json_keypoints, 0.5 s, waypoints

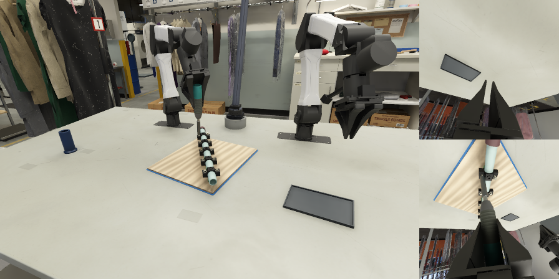R 263 -66 171, 40 44 -80, -71 70 3, 31. L 312 402 128, 40 14 -91, -32 95 0, 12. Camera 971 268 381, -84 -35 -41, -37 93 -4
{"right": {"points": [215.1, -119.0, 267.7, 281.1, -83.8, 170.5, 245.1, -48.4, 172.0]}, "left": {"points": [264.2, 386.1, 236.9, 307.2, 417.7, 128.3, 317.4, 387.3, 128.2]}}

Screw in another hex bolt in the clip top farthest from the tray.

{"right": {"points": [202.3, -127.3, 263.6, 270.2, -85.1, 171.9, 241.4, -56.6, 172.6]}, "left": {"points": [264.5, 386.0, 236.7, 307.5, 417.8, 128.1, 317.8, 386.9, 128.0]}}
